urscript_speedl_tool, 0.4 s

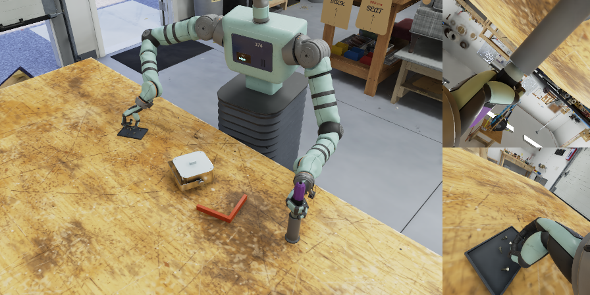R -399 1013 1442, -2 94 -34, -100 -4 -4, 0, tips 15 33 91, 16 44 92, 6 37 59. L 245 871 804, 32 1 -95, 95 -1 32, 0, tips 30 -53 87, 17 -30 61, 5 -29 60. Base. Camera 1026, 0 61 79, 100 0 0

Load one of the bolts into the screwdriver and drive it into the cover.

speedl(in_tool([0.005, 0.000, -0.014, 0.00, 0.00, 0.00]), a=5) # right
rq_move(255) # right
set_thumb([0.000, 0.000, 0.000]) # right
set_index([0.000, 0.000, 0.000]) # right
set_middle([0.000, 0.000, 0.000]) # right
speedl(in_tool([0.000, 0.000, 0.000, 0.00, 0.00, 0.00]), a=5) # left
rq_move(255) # left
set_thumb([0.000, 0.000, 0.000]) # left
set_index([-0.003, 0.000, 0.000]) # left
set_middle([0.000, 0.002, -0.002]) # left
set_base([0.000, 0.000, 0.000])
